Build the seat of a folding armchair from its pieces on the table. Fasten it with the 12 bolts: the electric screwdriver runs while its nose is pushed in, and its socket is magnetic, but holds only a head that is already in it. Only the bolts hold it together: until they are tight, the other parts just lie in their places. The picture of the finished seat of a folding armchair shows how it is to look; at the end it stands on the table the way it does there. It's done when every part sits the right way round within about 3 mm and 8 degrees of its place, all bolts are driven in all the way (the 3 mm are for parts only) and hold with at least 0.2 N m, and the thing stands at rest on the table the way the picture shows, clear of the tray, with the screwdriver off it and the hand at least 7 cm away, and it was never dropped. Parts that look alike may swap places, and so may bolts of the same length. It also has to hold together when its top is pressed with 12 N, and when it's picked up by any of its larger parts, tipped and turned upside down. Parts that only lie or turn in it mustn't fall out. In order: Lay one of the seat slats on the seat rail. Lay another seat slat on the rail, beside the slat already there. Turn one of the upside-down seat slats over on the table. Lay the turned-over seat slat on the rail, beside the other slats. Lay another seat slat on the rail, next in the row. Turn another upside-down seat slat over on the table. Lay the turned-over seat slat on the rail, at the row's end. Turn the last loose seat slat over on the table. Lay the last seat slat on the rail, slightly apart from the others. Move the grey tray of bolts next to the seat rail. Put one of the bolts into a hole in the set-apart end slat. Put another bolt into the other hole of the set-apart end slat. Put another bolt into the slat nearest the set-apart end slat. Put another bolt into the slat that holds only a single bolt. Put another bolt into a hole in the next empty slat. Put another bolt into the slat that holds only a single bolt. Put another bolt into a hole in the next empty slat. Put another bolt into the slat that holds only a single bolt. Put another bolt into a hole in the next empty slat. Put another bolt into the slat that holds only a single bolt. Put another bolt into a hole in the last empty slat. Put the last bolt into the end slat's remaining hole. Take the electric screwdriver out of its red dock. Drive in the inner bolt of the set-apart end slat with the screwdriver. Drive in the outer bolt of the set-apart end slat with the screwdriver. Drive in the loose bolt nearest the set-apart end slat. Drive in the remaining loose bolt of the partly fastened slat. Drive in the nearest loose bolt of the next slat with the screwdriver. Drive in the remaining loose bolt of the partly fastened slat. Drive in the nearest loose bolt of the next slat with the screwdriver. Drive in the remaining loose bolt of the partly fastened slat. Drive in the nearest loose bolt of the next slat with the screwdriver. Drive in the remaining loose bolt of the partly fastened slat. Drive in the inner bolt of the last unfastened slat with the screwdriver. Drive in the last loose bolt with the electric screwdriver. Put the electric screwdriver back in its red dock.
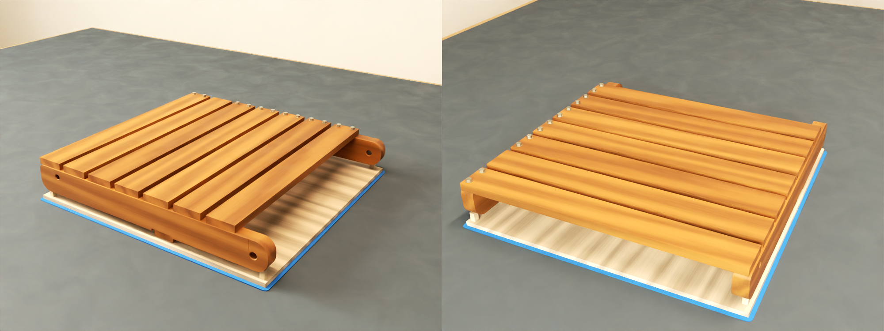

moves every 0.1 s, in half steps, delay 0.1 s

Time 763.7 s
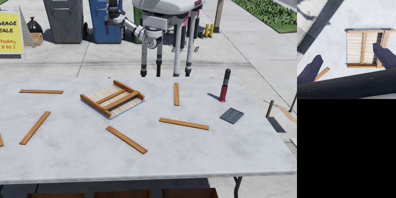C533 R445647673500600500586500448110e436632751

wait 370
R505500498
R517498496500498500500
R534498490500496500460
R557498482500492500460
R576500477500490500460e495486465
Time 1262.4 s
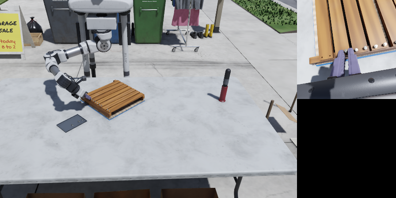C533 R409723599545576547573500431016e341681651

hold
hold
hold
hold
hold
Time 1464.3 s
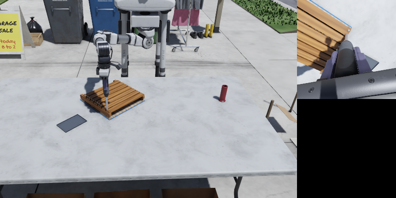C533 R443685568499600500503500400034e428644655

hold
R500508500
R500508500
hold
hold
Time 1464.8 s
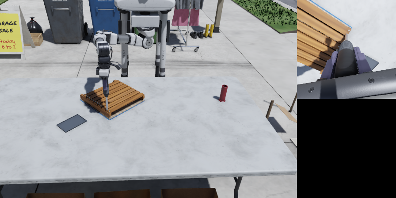C533 R443685568499600500503500400034e428644655

R501508498
hold
R500508500
hold
hold
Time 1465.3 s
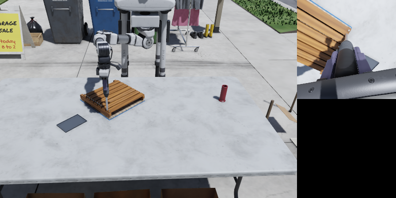C533 R443686568499600500503500400034e428644655

R501508498
hold
hold
R498508499
hold
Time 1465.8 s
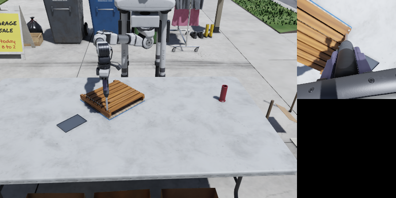C533 R443686568499600501503501400034e428644655

hold
R501508498
hold
hold
R500508500
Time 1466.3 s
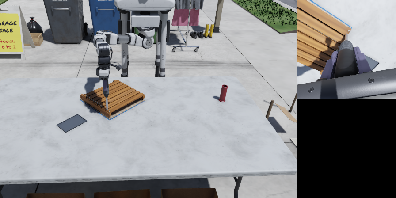C533 R443686568499600501503501400034e428644655

hold
hold
hold
R499510497
hold
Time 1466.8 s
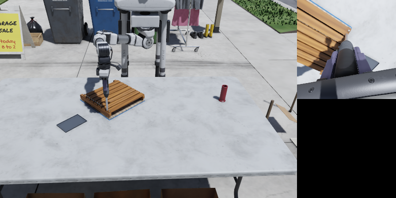C533 R443686568499600501503501400034e428644655

R500508500
hold
hold
hold
R501508498
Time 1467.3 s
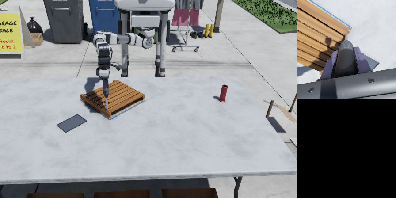C533 R443686568499600500503500400034e428644655

R501510498
hold
hold
hold
hold
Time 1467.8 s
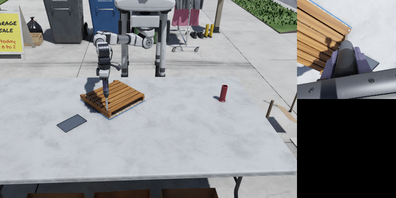C533 R443686568499600501503501400034e428644655

hold
Re498494504
hold
hold
hold
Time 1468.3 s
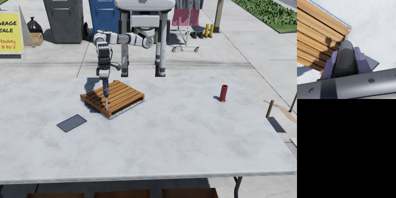C533 R443686568499600500503501400034e428643655

hold
hold
hold
hold
hold
hold
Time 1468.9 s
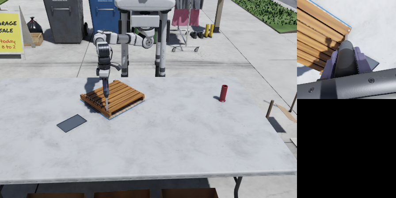C533 R443686568499600501503501400034e428643655

hold
hold
hold
hold
hold
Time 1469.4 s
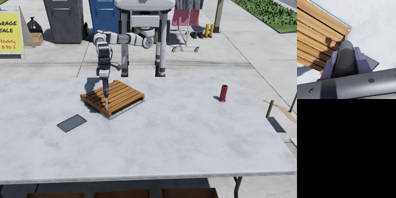C533 R443686568499600501503501400034e428643655

hold
hold
hold
hold
hold
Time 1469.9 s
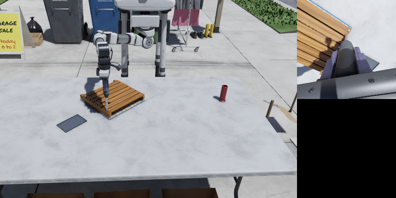C533 R443686568499600501503501400034e428643655

hold
hold
hold
hold
hold
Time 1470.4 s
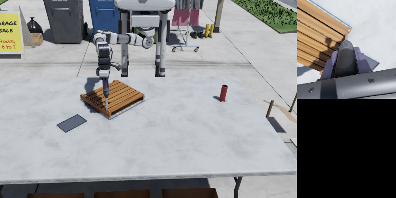C533 R443686568499600501503501400034e428643655

hold
R499502497
R499496497
R502488496
R506478496
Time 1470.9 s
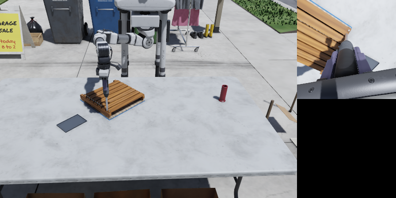C533 R443685567499600501502501400034e429643655

R513472490
R519474486
R516488487
R513498490
R508500497
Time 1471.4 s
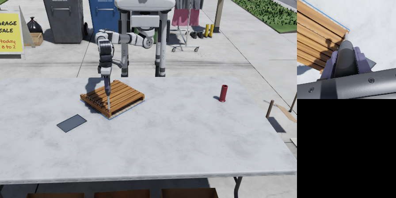C533 R446681565499600501503501400034e432641652

hold
hold
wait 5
R498500499
R498502499
R499502502
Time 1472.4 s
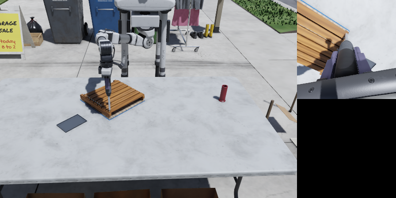C533 R447682564499600501502501400034e432641651

R499502502
R500502500
R500502500
R500502500
R500502500
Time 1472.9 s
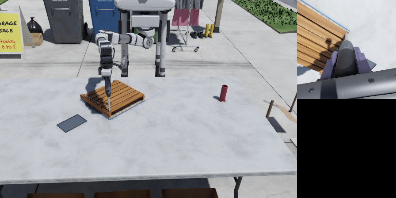C533 R446683564499600501502501400034e432642652

R500502500
R500504500
hold
hold
R500502500
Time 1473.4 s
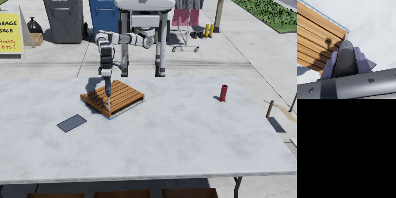C533 R446683564499600500502500400034e432642652

hold
hold
hold
R498502499
hold
hold
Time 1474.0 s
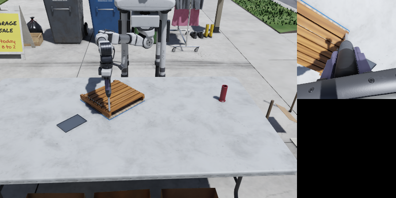C533 R446683564500600501502501400034e432642651

hold
hold
hold
hold
hold
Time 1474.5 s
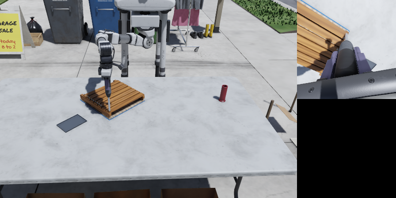C533 R446683564500600501502501400034e432642651

hold
hold
hold
R498500499
hold
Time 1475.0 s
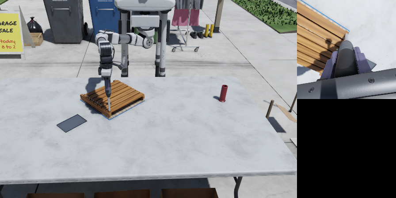C533 R446683564500600501502501400034e432642651

R496502498
hold
R500500500
hold
R502500501
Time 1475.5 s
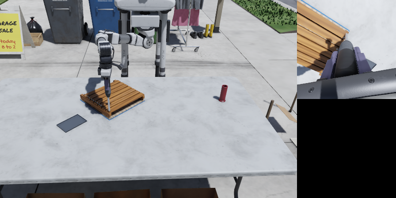C533 R446683564499600501502501400034e432642651

hold
hold
hold
hold
hold
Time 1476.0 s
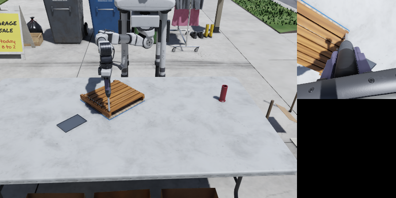C533 R446683564499600500502500400034e432642652

hold
hold
R500504500
R500506500
hold
R500508500
